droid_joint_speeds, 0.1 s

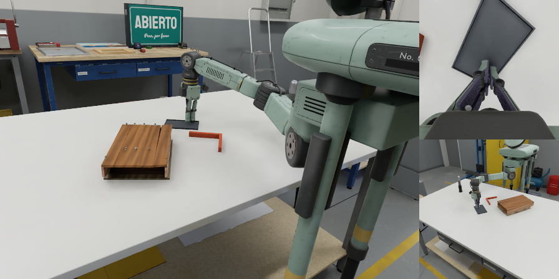R joints 32 93 -75 62 85 -104 -58, 871 -23 31, 0 0 -100, 100 -5 0, 1. Torso joints 505. Base. Camera -174 598 460, 75 -53 -40, -56 -83 5

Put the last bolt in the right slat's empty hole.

[0.00, 0.00, 0.00, 0.00, 0.00, 0.00, 0.00, 0.91, 0.000, 0.000, 0.000, 0.00]
